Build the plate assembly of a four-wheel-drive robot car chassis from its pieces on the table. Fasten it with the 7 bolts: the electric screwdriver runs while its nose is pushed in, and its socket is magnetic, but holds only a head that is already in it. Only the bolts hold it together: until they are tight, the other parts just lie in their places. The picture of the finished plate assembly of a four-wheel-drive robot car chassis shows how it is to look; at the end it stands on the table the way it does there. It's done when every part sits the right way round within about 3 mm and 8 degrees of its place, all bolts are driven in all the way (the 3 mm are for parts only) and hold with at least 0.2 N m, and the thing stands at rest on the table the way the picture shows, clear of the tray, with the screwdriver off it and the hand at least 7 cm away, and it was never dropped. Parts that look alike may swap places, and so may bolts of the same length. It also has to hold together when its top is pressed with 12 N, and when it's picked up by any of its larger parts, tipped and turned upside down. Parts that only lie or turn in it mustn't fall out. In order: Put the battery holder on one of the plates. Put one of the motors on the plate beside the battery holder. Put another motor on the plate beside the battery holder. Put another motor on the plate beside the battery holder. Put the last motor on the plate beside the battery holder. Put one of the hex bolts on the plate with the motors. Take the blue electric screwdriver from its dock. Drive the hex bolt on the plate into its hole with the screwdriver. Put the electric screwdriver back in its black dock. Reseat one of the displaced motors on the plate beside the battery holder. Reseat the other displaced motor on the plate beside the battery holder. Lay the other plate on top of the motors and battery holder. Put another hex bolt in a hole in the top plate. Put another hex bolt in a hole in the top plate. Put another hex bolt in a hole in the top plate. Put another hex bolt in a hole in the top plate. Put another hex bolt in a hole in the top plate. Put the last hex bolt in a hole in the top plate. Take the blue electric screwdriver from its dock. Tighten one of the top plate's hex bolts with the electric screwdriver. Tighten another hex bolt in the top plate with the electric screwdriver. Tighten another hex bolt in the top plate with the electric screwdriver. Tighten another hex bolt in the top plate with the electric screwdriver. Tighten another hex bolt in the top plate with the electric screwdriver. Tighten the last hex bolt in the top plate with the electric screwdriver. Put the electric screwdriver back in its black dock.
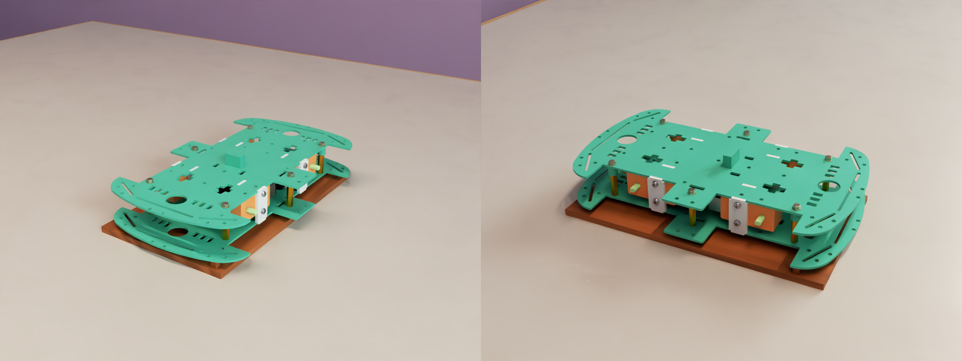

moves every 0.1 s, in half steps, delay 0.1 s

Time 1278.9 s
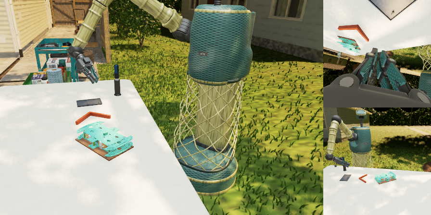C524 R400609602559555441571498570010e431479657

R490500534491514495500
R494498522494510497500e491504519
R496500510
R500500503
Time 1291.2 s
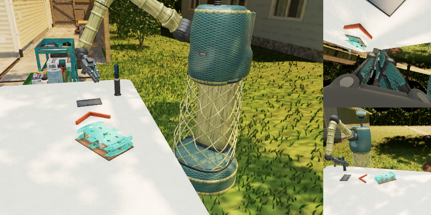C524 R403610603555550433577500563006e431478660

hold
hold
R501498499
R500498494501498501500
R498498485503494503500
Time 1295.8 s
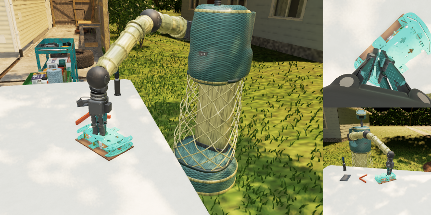C524 R437629474495600501516500599006e484526575

hold
R501500501
hold
hold
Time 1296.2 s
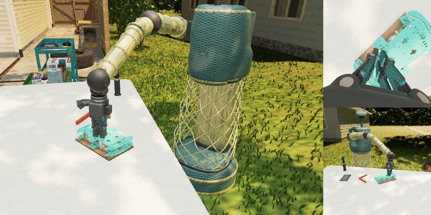C524 R437630474495600501516500599006e484526575

hold
hold
R500500500
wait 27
R497504503
R494508503
R490512502
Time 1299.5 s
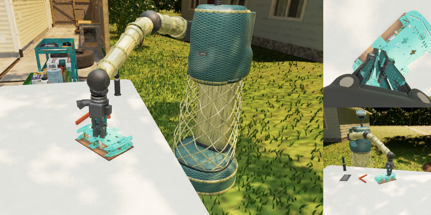C524 R436631474495600501516500599006e483527575

R489514501501502501500
R492512500
R496508499
R499504501
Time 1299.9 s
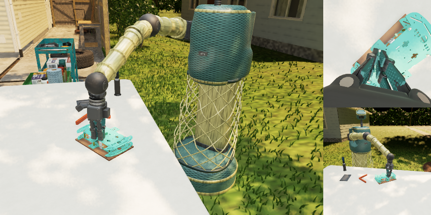C524 R435633474494600502517499599006e483530575

R499504501
R497504500
hold
R499502501
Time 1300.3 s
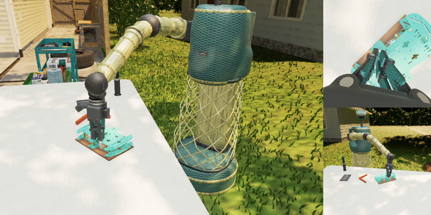C524 R434634474494600502517499599006e482531575

R500502503
hold
hold
hold
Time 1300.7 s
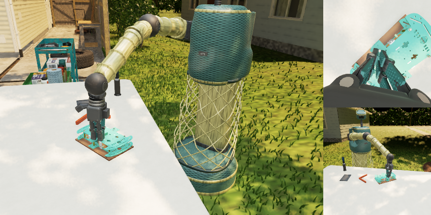C524 R434634474494600501517500599006e482530575

R500498503
R501500501
hold
R500502500
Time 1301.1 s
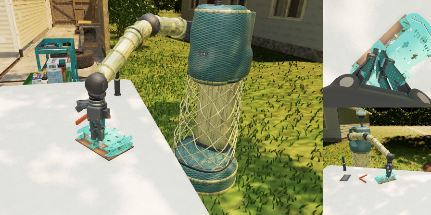C524 R434634474494600501517500599006e482530575

hold
hold
hold
hold
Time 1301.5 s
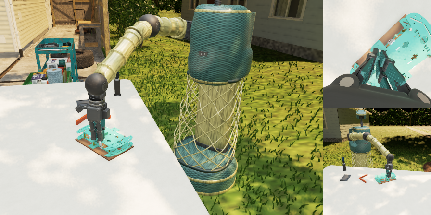C524 R434635474494600501517500599006e482531575

hold
hold
R500500503500500500515
R500500503500500500505
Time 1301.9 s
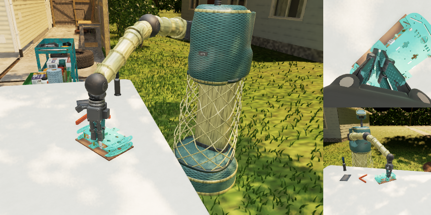C524 R434635475494600501517500599010e482530575

R500500500
hold
hold
hold
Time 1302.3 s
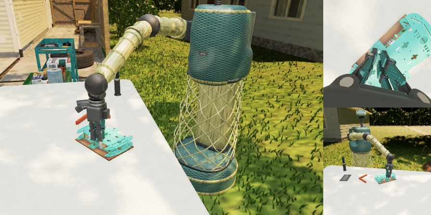C524 R434635475494600501517500599011e482530575

hold
hold
hold
hold
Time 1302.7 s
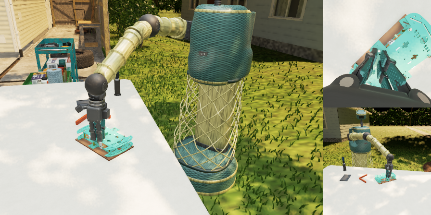C524 R434635475494600501517500599011e482530575

hold
hold
hold
hold
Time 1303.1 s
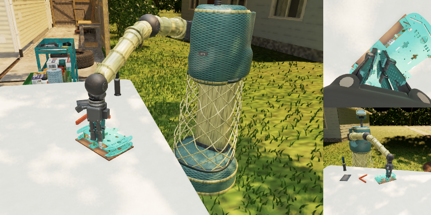C524 R434635475494600501517500599011e482530575

hold
hold
hold
hold
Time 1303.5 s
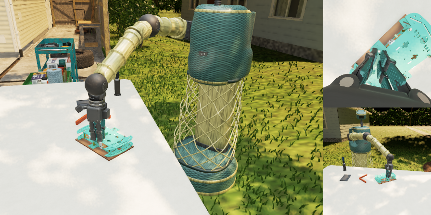C524 R434635475494600501517500599011e482530575

hold
hold
hold
hold
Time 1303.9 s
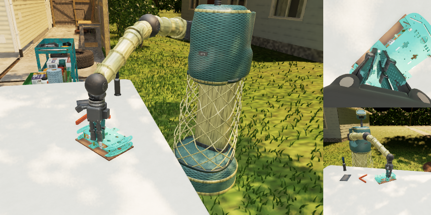C524 R434635475494600501517500599011e482530575

hold
hold
hold
hold
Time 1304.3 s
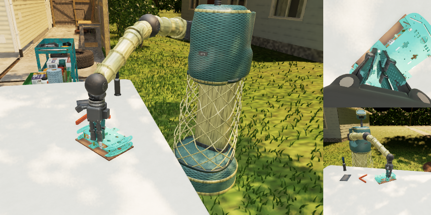C524 R434635475494600501517500599011e482530575

hold
hold
hold
hold
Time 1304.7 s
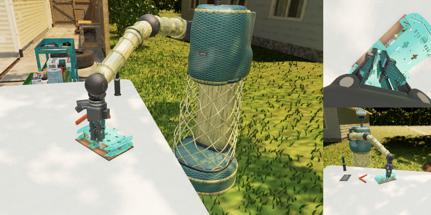C524 R434635475494600501517500599011e482530575

hold
hold
hold
hold
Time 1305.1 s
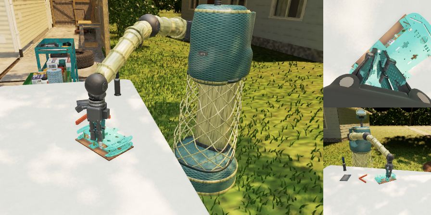C524 R434635475494600501517500599011e482530575

hold
hold
hold
hold
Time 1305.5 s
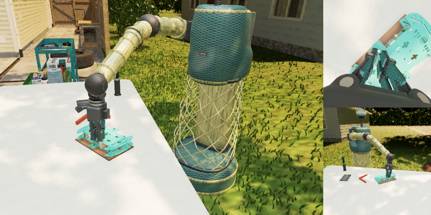C524 R434635475494600501517500599011e482530575

hold
hold
hold
hold
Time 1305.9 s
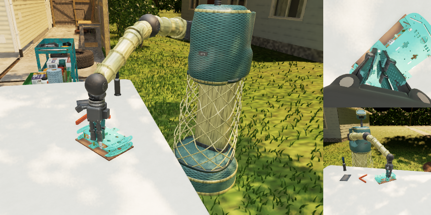C524 R434635475494600501517500599011e482530575

hold
hold
hold
hold
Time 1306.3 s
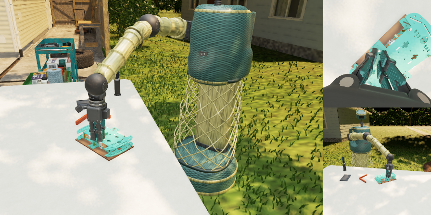C524 R434635475494600501517500599011e482530575

hold
hold
hold
hold
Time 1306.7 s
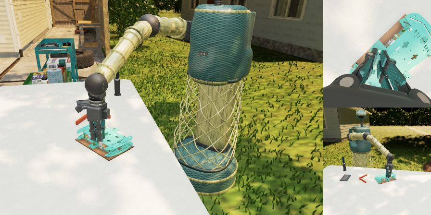C524 R434635475494600501517500599011e482530575

hold
hold
hold
hold
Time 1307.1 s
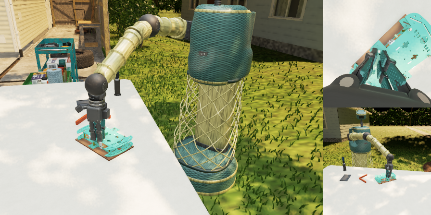C524 R434635475494600501517500599011e482530575

hold
hold
hold
hold
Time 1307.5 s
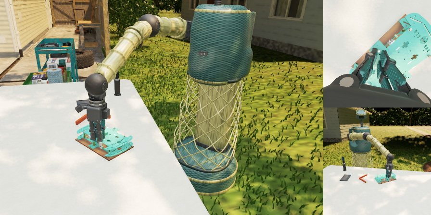C524 R434635475494600501517500599011e482530575

hold
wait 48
R500496500
R501492499
R503478500
